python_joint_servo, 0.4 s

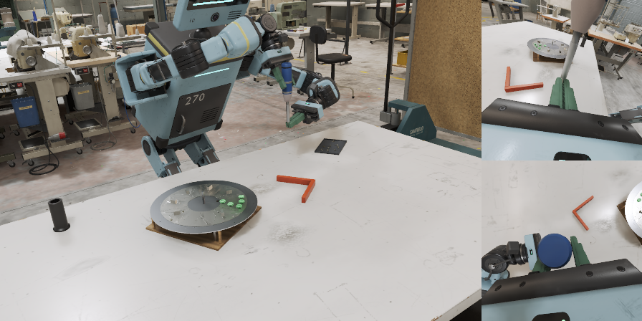R joints 137 5 -80 94 -104 100 -93, 517 49 305, 50 0 -86, 0 -100 0, 34. L joints 85 45 -60 100 -51 48 -66, 518 60 159, 0 -97 -26, -100 0 -1, 2. Torso joints 356. Base. Camera 1489 -1026 645, -69 60 -39, 67 74 -6
right.servo_j([2.383, 0.092, -1.394, 1.644, -1.813, 1.738, -1.629])
right.gripper.move(0.034)
left.servo_j([1.484, 0.778, -1.053, 1.737, -0.890, 0.836, -1.159])
left.gripper.move(0.002)
torso.move(0.356)
base.move(0.000, 0.000, 0.000)

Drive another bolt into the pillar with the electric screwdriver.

right.servo_j([2.383, 0.094, -1.393, 1.638, -1.811, 1.738, -1.637])
right.gripper.move(0.000)
left.servo_j([1.482, 0.779, -1.050, 1.739, -0.887, 0.833, -1.160])
left.gripper.move(0.000)
